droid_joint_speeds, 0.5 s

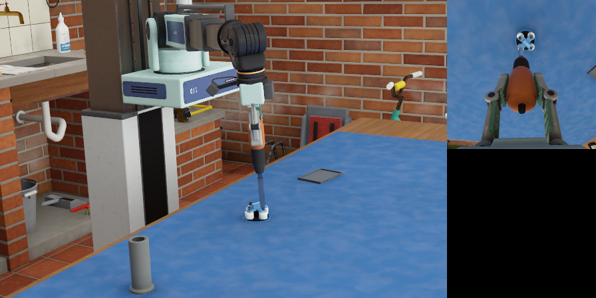R joints 40 93 120 118 5 -96 -66, 587 -422 972, 1 11 -99, -45 89 9, 37. Torso joints 677. Base. Camera 1467 -1854 1379, -55 80 -25, 83 55 -4

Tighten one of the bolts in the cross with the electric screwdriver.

[0.00, 0.00, 0.002, 0.002, 0.00, 0.00, 1.61, 0.79, 0.000, 0.000, 0.000, 0.000]
